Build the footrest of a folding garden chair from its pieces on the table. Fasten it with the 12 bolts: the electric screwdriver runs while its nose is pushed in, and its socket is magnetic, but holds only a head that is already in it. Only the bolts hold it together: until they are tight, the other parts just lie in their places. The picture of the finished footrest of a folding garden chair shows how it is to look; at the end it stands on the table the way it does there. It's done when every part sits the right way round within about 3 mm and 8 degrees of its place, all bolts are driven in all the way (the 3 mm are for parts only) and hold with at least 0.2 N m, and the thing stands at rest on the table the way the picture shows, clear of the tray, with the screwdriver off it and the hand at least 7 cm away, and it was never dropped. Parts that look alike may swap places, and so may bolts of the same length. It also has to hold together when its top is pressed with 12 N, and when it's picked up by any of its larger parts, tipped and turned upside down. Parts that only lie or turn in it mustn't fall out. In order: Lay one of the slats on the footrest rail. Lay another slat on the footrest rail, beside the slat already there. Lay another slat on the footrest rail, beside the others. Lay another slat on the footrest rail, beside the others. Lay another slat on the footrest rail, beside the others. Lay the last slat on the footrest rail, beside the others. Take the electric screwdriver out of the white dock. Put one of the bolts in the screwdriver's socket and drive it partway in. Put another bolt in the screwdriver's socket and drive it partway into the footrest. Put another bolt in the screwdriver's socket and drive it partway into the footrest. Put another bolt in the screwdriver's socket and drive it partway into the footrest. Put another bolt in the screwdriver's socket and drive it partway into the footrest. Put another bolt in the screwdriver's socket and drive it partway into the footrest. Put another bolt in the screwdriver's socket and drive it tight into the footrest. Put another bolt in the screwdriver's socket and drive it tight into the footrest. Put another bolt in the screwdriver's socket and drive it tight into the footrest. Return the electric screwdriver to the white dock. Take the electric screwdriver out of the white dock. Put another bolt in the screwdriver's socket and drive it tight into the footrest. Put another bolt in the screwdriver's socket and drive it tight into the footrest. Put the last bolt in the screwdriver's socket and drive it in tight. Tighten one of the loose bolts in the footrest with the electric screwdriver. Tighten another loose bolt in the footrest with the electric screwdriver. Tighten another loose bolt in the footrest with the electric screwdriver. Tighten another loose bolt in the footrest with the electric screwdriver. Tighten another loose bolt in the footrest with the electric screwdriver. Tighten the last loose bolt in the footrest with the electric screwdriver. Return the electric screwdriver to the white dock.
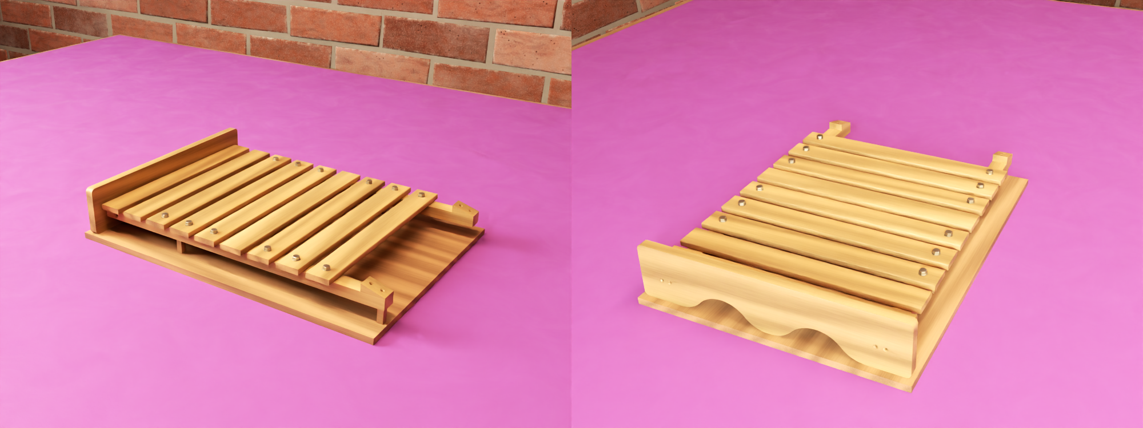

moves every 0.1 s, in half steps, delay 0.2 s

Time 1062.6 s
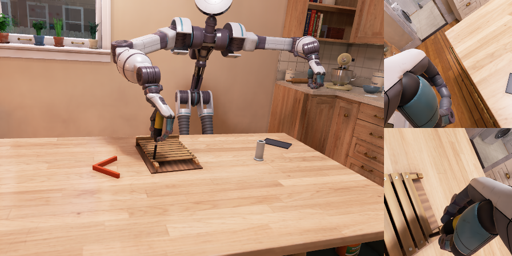C517 R473602548474595484581513443021t522539652i533579654m509581654e407527666 L680559683500600500471500596000t524450633i528436635m509446588e692501821

R510506515485500508500e485494508
R507500507493500504500
R504494504497498503500
R504486504
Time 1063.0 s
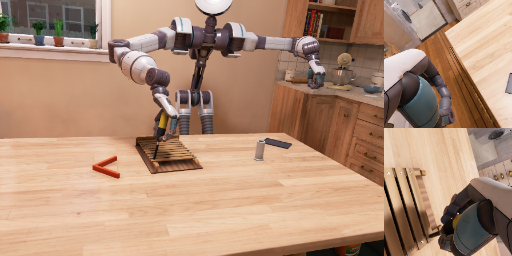C517 R475603551467590472580511441021t522539652i533579654m509581654e404526668 L680559683500600500471500596000t524450633i528436635m509446588e692501821

R502476506501500499500
R502468506504502496500
R500472500505512493500
R496480493506522489500
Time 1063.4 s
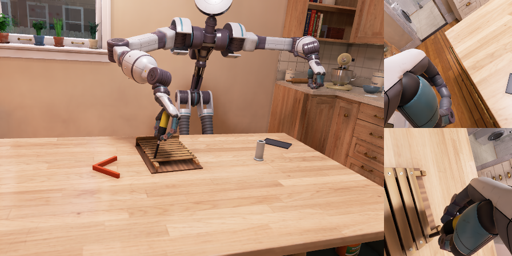C517 R476600552467590472580512442021t523539652i533579654m509581654e403525668 L680559682500600500471500596000t524450633i528436635m509446588e692501821

R492486485508528485500
R490488482509532484500
R490490482511534485500
R491490484511532485500
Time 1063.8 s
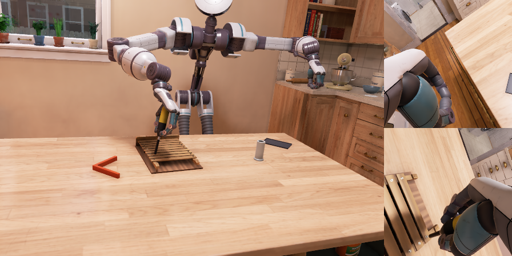C517 R475596551471594481572508431021t523539652i533579654m509581654e404525667 L680559682500600500471500596000t524450633i528436635m509446588e692501821

R491490484512532487500
R490494485514532485500
R491498487515532484500e516496488
R491500490515530487500t501523492
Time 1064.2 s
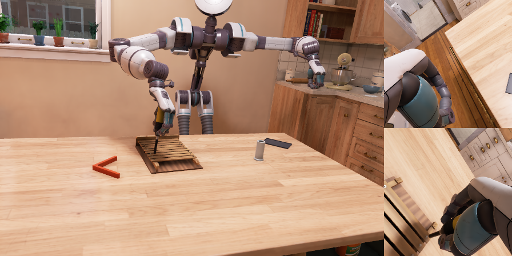C517 R473595548478597495555508417021t523539652i533579654m509581654e408525665 L680559682500600500471500596000t524450633i528436635m509446588e692501821

R495500491512524489500
R498500494509516492500i499493498
R496500496504508496500
hold
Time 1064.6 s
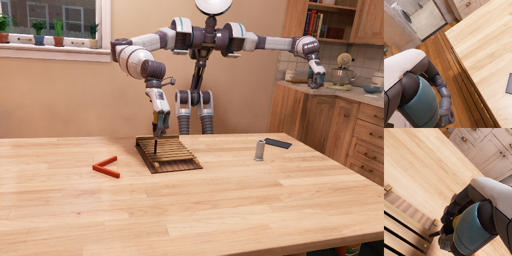C517 R472596546488599508539512409021t522539652i533579654m509581654e410525663 L680559682500600500471500596000t524450633i528436635m509446588e692501821

R500498500
hold
hold
hold
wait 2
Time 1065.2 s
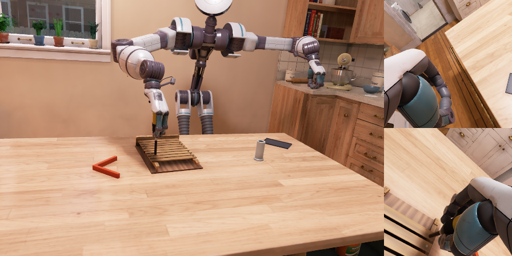C517 R472596546489599510537513408021t522539652i533579654m509581654e411525663 L680559682500600500471500596000t524450633i528436635m509446588e692501821

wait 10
R500498500500502500500
R497498505500512500500
R494500511499524501500
R491504516498532504500
R488504516500534503500
R489506512500534500500
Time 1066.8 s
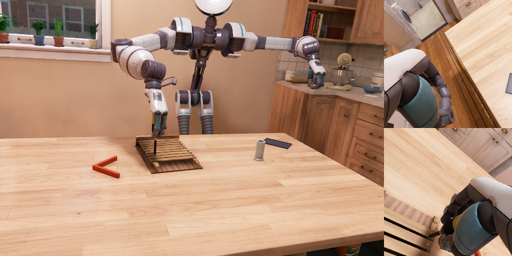C517 R471597548489599511524513404021t522539652i533579654m509581654e409525664 L680559682500600500471500596000t524450633i528436635m509446588e692501821

R491508508500534500500
R496510504500534500500e507500493
R500506500499534501500t500523492
R501504499499532501500
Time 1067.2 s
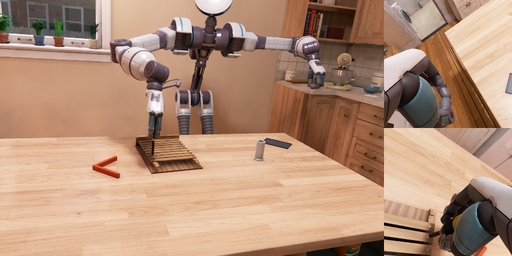C517 R469599550493599513500513401021t522539652i533579654m509581654e409526664 L680559682500600500471500596000t524450633i528436635m509446588e692501821

R501502499501528501500
R500502500501518501500
R500502500
R500502503500494500500
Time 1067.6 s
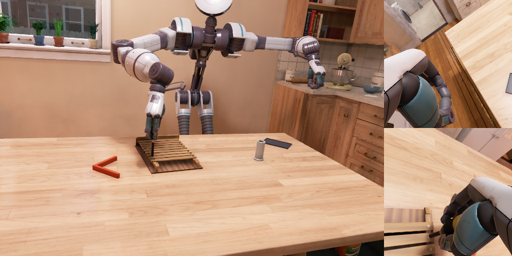C517 R469600550495599515481513403021t522539652i533579654m509581654e412527663 L680559682500600500471500596000t524450633i528436635m509446588e692501821

R498502504500484500500
R498502507500474500500
R498500507500466500500
R497500503500462500500
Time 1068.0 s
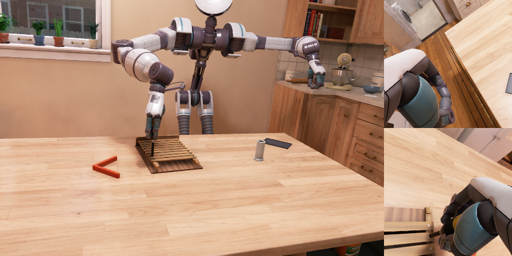C517 R469600550493599514490513401021t522539652i533579654m509581654e410527664 L680559683500600500471500596000t524450633i528436635m509446588e692501821

R499500499500462500500e487492506
R500500497500460500500
R500500497500460500500
R499500499501460499500
